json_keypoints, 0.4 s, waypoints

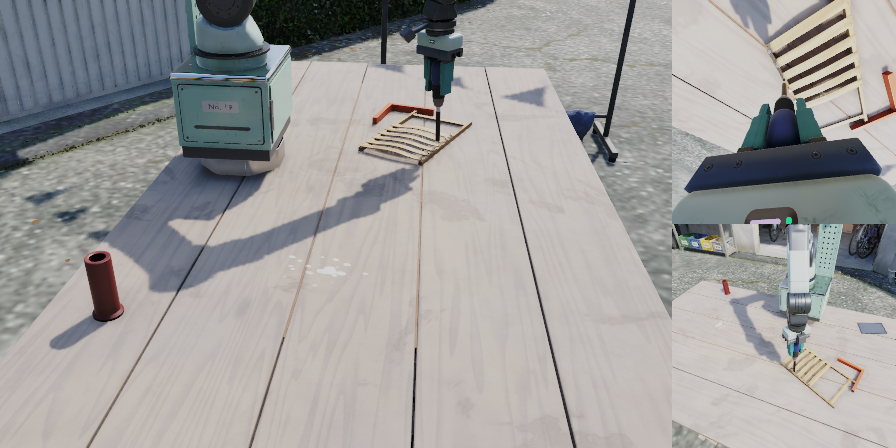R 444 86 165, 4 0 -100, -74 67 -3, 34. Camera 402 -1425 634, -11 87 -48, 99 13 0
{"arm": {"points": [438.7, 85.9, 284.6, 463.7, 68.2, 165.5, 423.4, 104.5, 164.0]}}

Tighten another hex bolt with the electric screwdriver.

{"arm": {"points": [435.2, 82.8, 273.1, 447.0, 75.7, 153.5, 431.9, 89.2, 152.9]}}
